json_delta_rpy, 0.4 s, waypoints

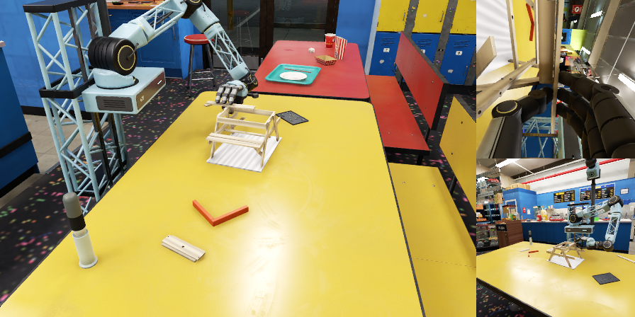R 465 126 167, -22 -98 0, 0 0 100, 1, tips 0 -14 175, 30 10 178, 0 10 178, -30 10 178. Base. Camera 729 -1325 729, -13 86 -49, 99 14 -1

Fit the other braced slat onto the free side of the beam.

{"arm": {"position": {"x": 17.0, "y": 22.6, "z": 20.0}, "rotation": {"roll": 0.5, "pitch": 0.3, "yaw": -0.5}, "grip": 0.00, "thumb": {"thumb_x": 0.0, "thumb_y": 8.1, "thumb_z": -3.1}, "index": {"index_x": 0.0, "index_y": -4.8, "index_z": -1.9}, "middle": {"middle_x": 0.0, "middle_y": -5.0, "middle_z": -1.8}, "ring": {"ring_x": 0.0, "ring_y": -4.0, "ring_z": -1.0}}}
